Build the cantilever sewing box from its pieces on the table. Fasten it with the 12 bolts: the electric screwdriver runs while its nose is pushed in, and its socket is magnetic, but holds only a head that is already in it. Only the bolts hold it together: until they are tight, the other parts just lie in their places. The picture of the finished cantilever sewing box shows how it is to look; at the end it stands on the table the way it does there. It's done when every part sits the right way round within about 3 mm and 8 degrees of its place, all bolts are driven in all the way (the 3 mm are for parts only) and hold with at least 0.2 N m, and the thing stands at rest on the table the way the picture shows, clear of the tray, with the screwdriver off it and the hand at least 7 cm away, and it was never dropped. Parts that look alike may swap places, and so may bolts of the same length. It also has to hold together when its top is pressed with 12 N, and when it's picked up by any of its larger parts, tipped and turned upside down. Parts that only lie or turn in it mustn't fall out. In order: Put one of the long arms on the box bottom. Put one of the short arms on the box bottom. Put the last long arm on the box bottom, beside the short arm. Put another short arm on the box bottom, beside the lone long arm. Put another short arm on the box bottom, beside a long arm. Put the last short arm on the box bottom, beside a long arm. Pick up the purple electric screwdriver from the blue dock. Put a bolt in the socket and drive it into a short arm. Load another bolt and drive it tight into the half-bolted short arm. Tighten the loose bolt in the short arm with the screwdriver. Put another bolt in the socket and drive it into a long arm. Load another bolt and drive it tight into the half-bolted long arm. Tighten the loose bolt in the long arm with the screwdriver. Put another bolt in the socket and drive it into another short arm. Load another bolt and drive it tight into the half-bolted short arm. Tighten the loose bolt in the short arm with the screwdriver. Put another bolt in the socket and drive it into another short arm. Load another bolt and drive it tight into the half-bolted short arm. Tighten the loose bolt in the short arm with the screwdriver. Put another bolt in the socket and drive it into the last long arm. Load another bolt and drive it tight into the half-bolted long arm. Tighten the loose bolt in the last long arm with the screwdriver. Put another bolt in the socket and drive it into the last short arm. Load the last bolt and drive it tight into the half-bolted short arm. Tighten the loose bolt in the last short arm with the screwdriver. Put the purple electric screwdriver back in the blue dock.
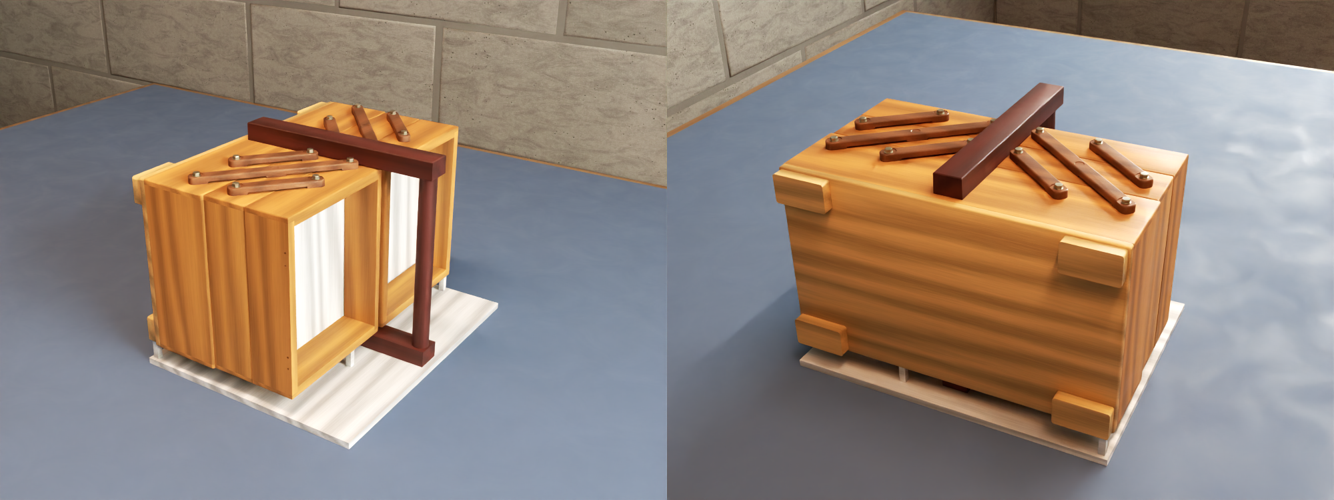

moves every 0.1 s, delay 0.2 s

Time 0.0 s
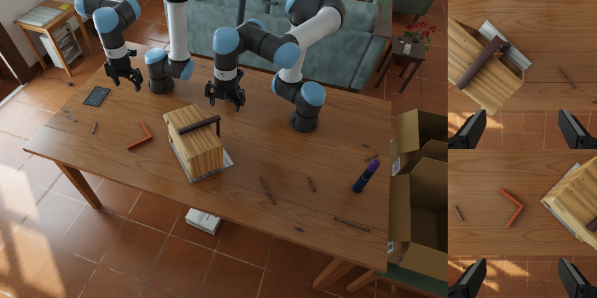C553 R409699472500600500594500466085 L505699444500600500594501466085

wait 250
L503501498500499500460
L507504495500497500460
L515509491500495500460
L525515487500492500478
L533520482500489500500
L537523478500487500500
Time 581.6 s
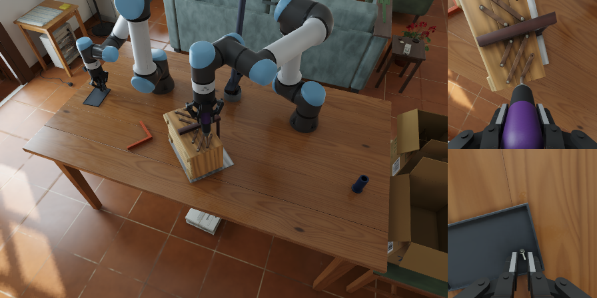C553 R332788571500600500549500587011 L487704434500600500598500518035

R500500500
hold
R500500499
R500500499
R500500499500500500497
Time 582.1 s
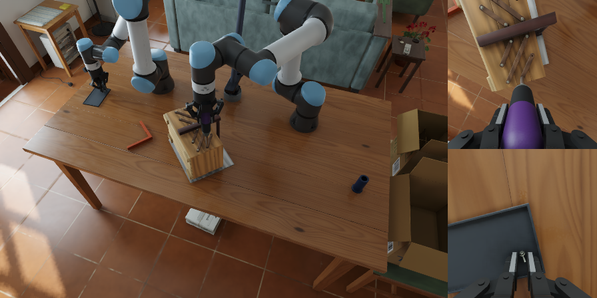C553 R332789570500600500548500588011 L487704434500600500598500518035

R500500499
hold
hold
R500500500500500500504
R500498500
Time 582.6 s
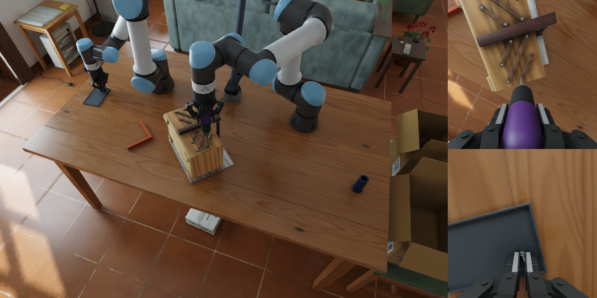C553 R332789570500600500548500588006 L487704434500600500598500518035

R500497500
R501496499
R503497498
R503496498
R503496498
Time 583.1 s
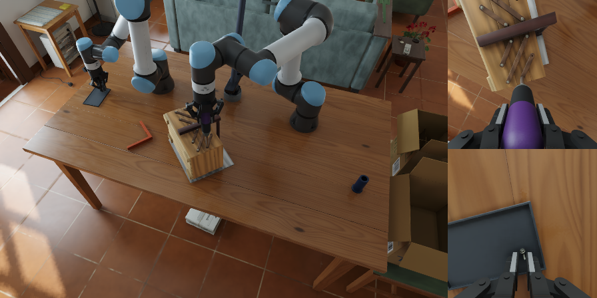C553 R332787570500600500548500588010 L487704434500600500598500518035

R503497499
hold
R500499500
hold
hold
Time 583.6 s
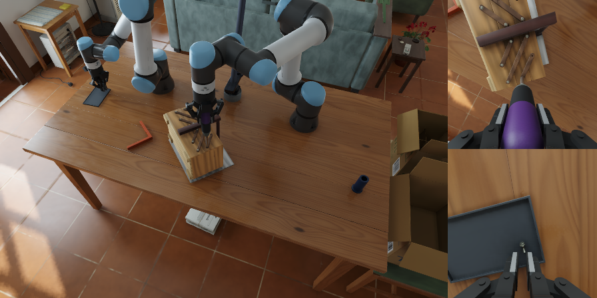C553 R334786569500600500548500588010 L487704434500600500598500518035

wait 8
R500501501501496500500
R499501503501491500500
R499502502500492500500
R500504501500496501500
R500505500
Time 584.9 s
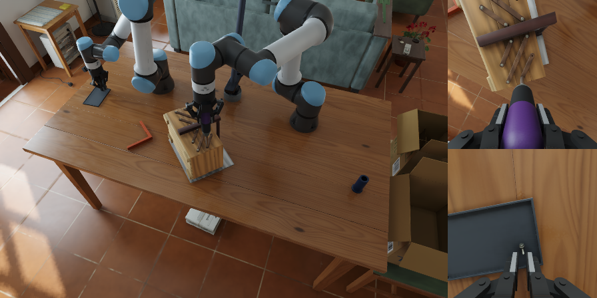C553 R333786570500600500540499591010 L487704434500600500598500518035

R500505500
R500505500
R500505500
R500504500
R500500500500500500490 L500499500
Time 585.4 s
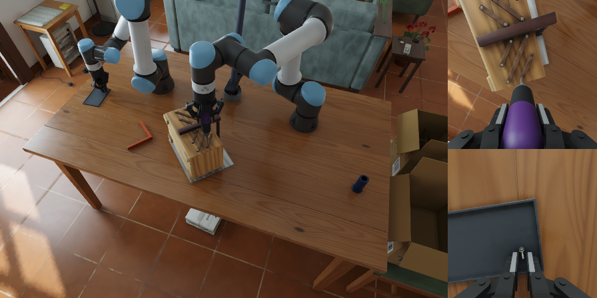C553 R333789570500600500539500592010 L487704434500600500598500518035

hold
hold
hold
hold
hold
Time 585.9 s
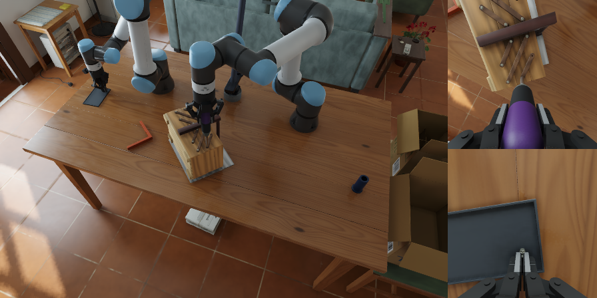C553 R333789570500600500539500592002 L487704434500600500598500518035

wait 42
R500499499 L500498500
R501497498 L500496500
R504493495502502500500 L500492500
R509488489504504500500 L500486500
R514485481507507500500 L493484501
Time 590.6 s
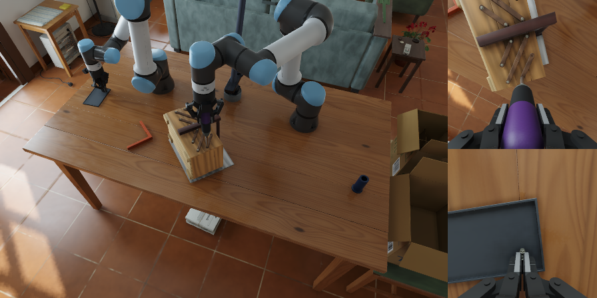C553 R334789569500600500538500592002 L487704434500600500598500518035

R519486474510510500500 L476485502
R523489470511511500500 L462488502
R526491468512512500500 L453492500
R527493468512513499500 L449497500
R528495469513514499500 L448503502
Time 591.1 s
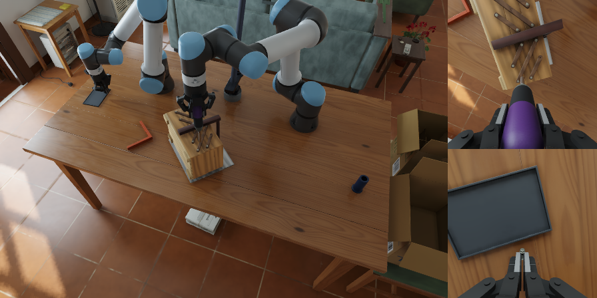C553 R342782558500599516552487584002 L478697435500600500598500518035

R528496469513514499500 L450509503
R527496468512513499500 L457517501
R528495466512513499500 L465524500
R528496466512513499500 L477528500
R528497466512514499500 L488527500
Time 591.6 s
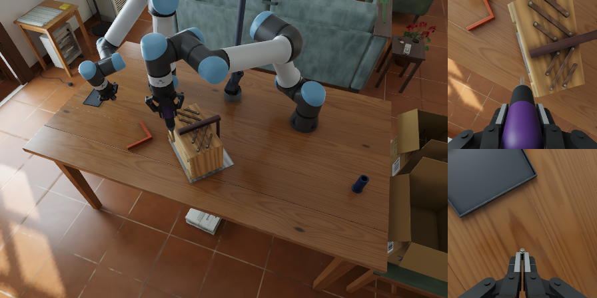C553 R357778540505592539571469563002 L451700435501600500598499518035

R528496466513514499500 L497523499
R528496466513514498500 L501517499
R527496468512514498500 L502510499
R527496468513515499500 L501505499
R526495467513515499500
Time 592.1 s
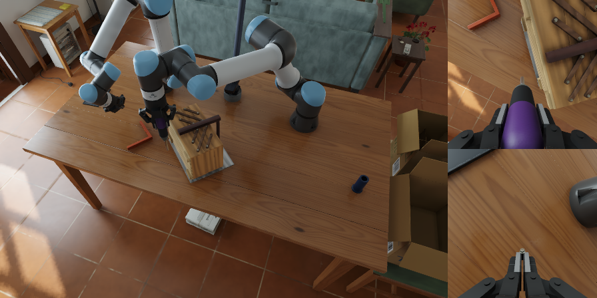C553 R373776522516581557583458536002 L445714435500600500598500518035

R526496467513514499500
R527496467513514499500 L500499500
R528496467513514499500
R528496466513514498500
R528497467513515498500
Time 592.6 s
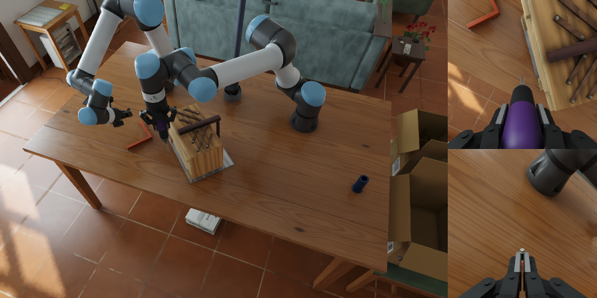C553 R387773504532566568589454503002 L445715435500600500598500518035

R527497467513515499500
R527497467513514499500
R527496466513514499500
R527495466513515499500
R527495465513515499500
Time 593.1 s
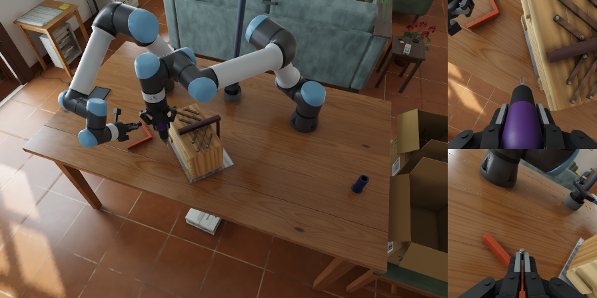C553 R403770485549549572586458470002 L445715435500600500598500518035

R528496465513515499500
R527497465513515499500
R527497464513515499500
R527496464513515499500
R527496463513515499500
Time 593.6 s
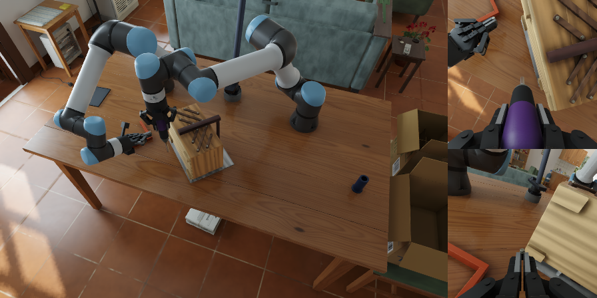C553 R418767467567533567575470441002 L445715435500600500598500518035

R527495464513514499500
R526495465512514499500
R524496466511514499500
R521497469510513499500
R517498475509510499500
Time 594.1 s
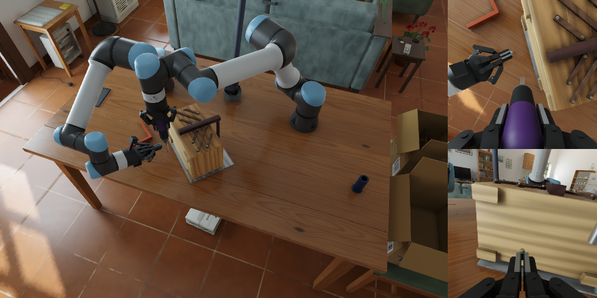C553 R433764447581518555557487419002 L445716435500600500598500518035

R513498481507508499500
R508499487504506499500
R504500491502504499500
hold
R500500499500501500500
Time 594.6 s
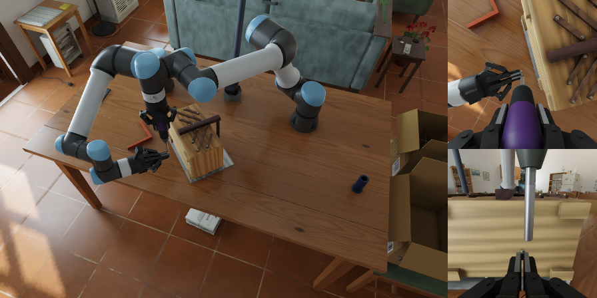C553 R442763435589511544544500410002 L445715435500600500598500518035

hold
hold
hold
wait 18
L501501500
L501506500
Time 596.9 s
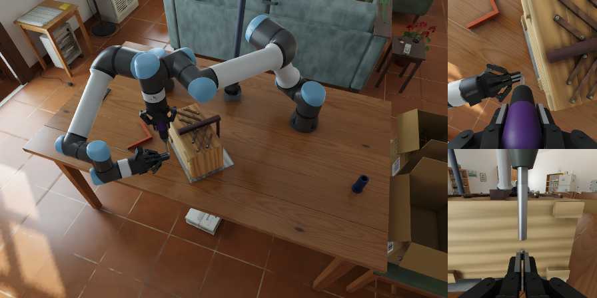C553 R443763434590510542542500409002 L445716435500600500598500518035

L500508500
L500507500
L500505500
L500504500
L500503500
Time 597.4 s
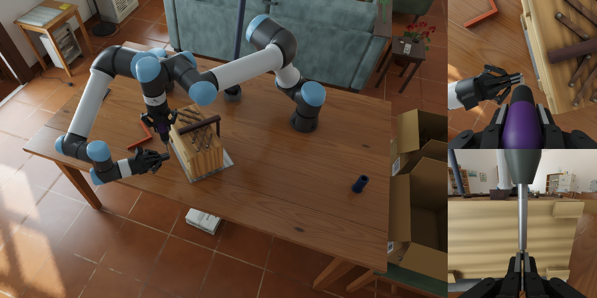C553 R443763434590510542542500409002 L445719435500600500598500518035

L500503500
R500498500 L500504500
L500504500
hold
L500504500
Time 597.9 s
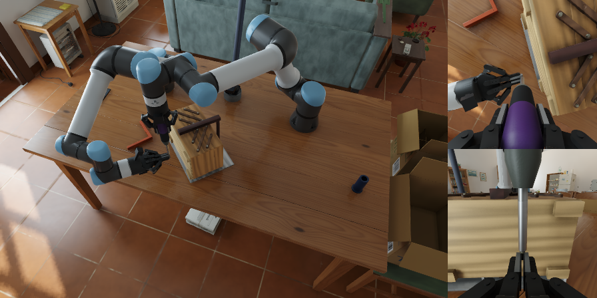C553 R443763434590511542542500409002 L445720435500600500598500518035

hold
hold
L500503500
hold
L500502500
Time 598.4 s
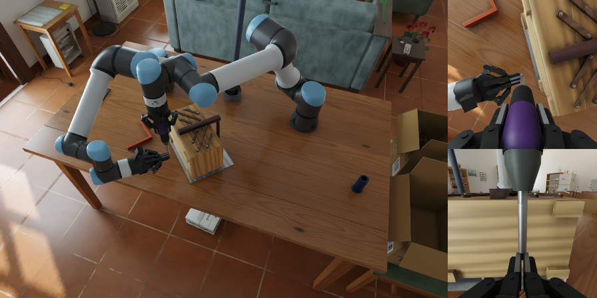C553 R443763434590511542542500409002 L445721435500600500598500518036

L500500500
L500499500
L500499500
hold
L500500500
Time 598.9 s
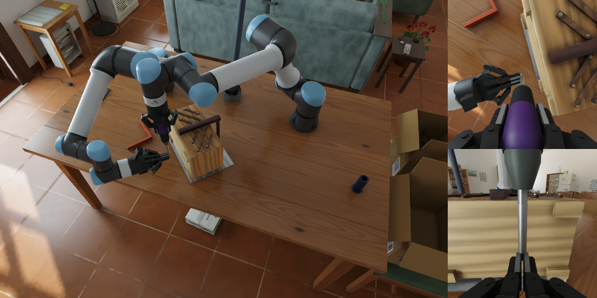C553 R443763434590511542542500409001 L445720435500600500598500518035

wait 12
R500500500500500500514
R500500500500500500506
hold
hold
hold
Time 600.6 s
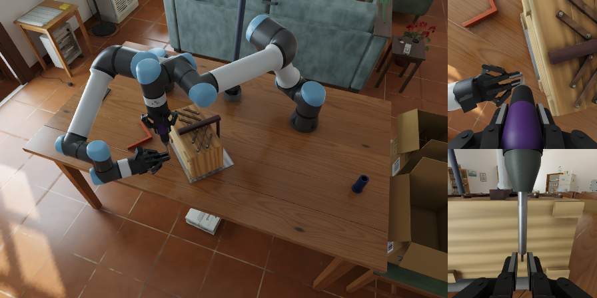C553 R443763434590510542542500409011 L445721435500600500598500518035

R498500499 L500497500
R496500498 L500494499
R490497496 L501490499
R483492492 L501485500
R476486489 L502477501
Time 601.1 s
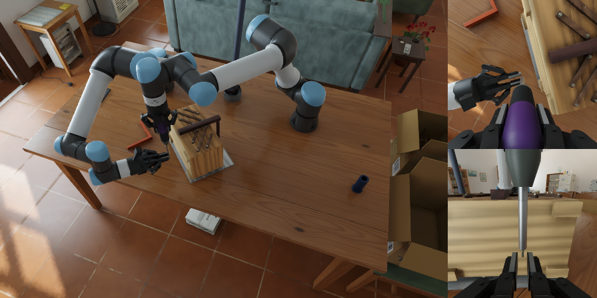C553 R441763434590510542542500409012 L445719435500600500598500518035

R472482488 L503469502
R473480489 L508464504
R479482489 L515463505
R487487492 L525470506
R492492495 L535478509
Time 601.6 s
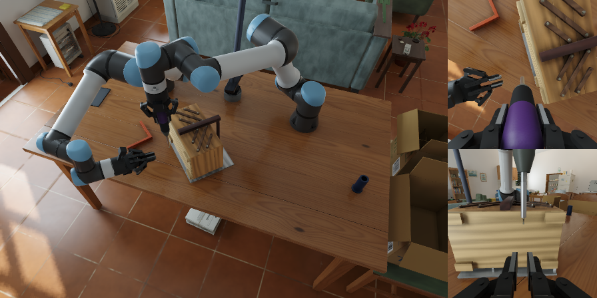C553 R428754428590511542542500409012 L448704436500600500598500518035

R496496498 L541485513
L544490515
R500500500 L546493515
L546496515
L542499514
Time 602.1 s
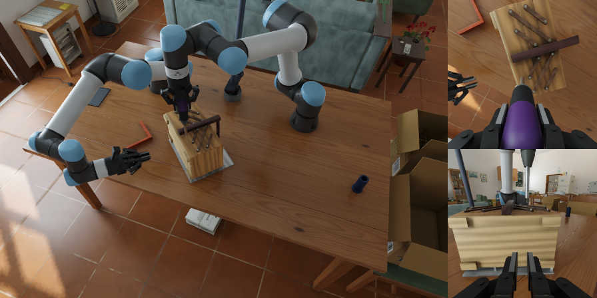C553 R425751426590511542542500409012 L469695442499600500598501518035

L536500512
L528502509
L520504507
L512505504
L506502502
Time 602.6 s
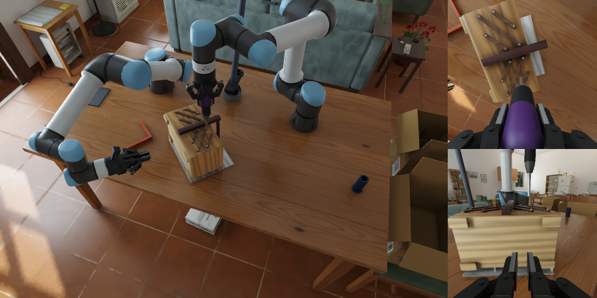C553 R425751426590510542542500409012 L488696449499600500598501518035

L503501501
hold
hold
hold
hold
hold
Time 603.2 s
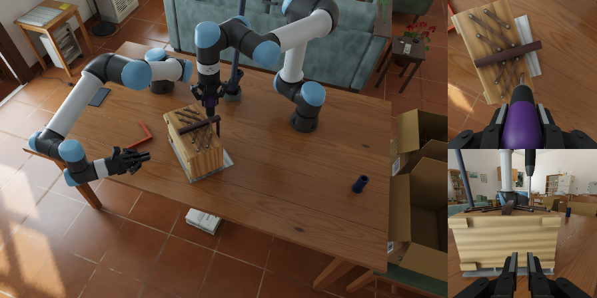C553 R425751426590510542542500409012 L491698450500600500598500518035

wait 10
L500501501
L500502501
L500503501
L500504501
L500504501
L500503500
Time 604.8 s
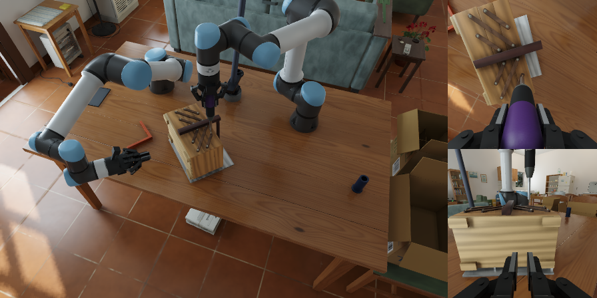C553 R425751426590510542542500409012 L491699450500600500598500518035

L500503500
L500503500
L500502500
L500502500
L500503500
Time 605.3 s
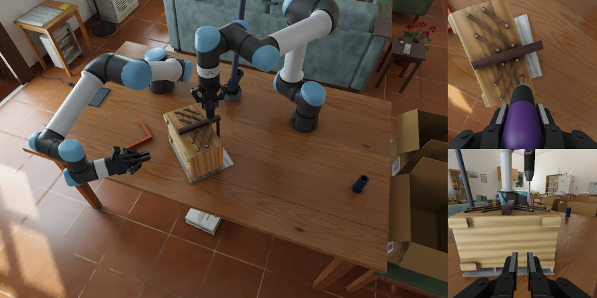C553 R425751426590510542542500409012 L491702450500600500598500518035

L500503500
L500502500
L500502500
L500503500
L500499500
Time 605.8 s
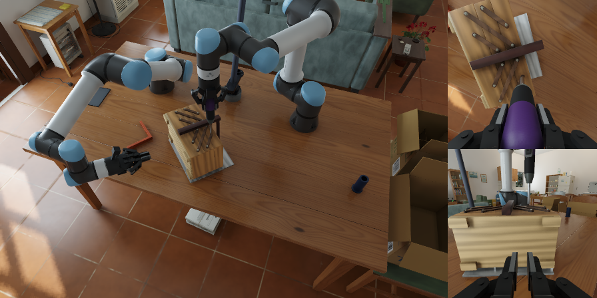C553 R425751426590510542542500409012 L491703450500600500598500518035

hold
hold
hold
hold
hold
